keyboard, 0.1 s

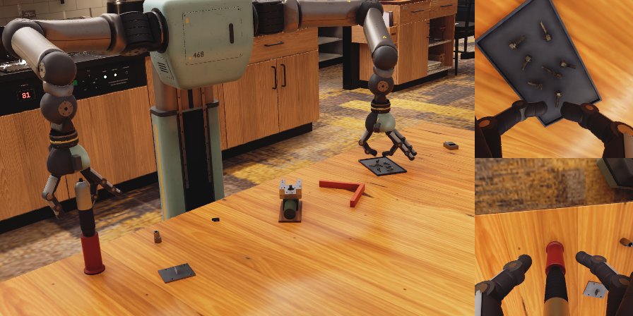R -401 518 1267, 0 100 0, 76 0 65, 55, tips 0 -37 145, 23 102 129, 0 36 147, -23 100 131. L 414 635 1827, 0 100 0, -92 -1 40, 14, tips 0 17 129, 23 -102 129, 0 -15 130, -23 -102 129. Base. Camera 660, -2 32 95, 100 6 0

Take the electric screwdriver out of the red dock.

R> d6 s7
